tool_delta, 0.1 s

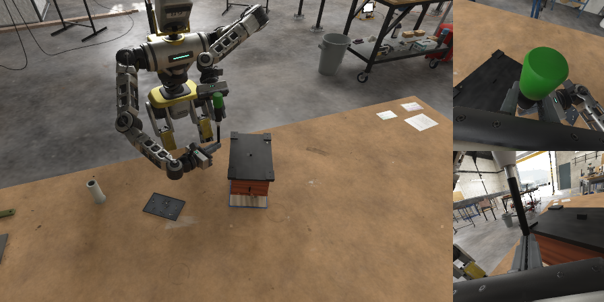R -35 766 801, 73 7 68, 69 0 -73, 1. L -27 615 799, 25 61 -75, -95 0 -32, 29. Base. Camera 960, 0 71 71, 100 0 0

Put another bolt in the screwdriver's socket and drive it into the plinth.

R500500500500500500502 L500500500500500500471 B500500500
